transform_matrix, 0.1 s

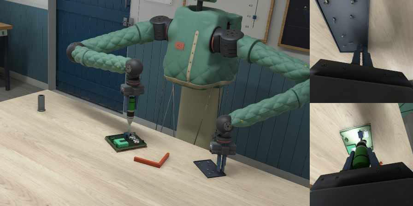R 631 -8 191, 0 0 -100, -91 42 0, 36. L 591 501 27, 16 13 -98, -64 77 0, 8. Base. Camera 2083 1066 898, -79 -51 -35, -57 82 9
right matrix: -0.422 -0.907 0.002 0.631 -0.907 0.422 -0.001 -0.008 0.000 -0.002 -1.000 0.191; gripper: 0.036
left matrix: -0.751 -0.640 0.159 0.591 -0.627 0.768 0.130 0.501 -0.205 -0.001 -0.979 0.027; gripper: 0.008
base: 0.000 0.000 0.000

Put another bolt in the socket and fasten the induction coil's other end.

right matrix: -0.422 -0.907 0.003 0.630 -0.907 0.422 -0.001 -0.008 -0.001 -0.003 -1.000 0.190; gripper: 0.027
left matrix: -0.752 -0.640 0.159 0.591 -0.627 0.768 0.130 0.501 -0.205 -0.002 -0.979 0.027; gripper: 0.009
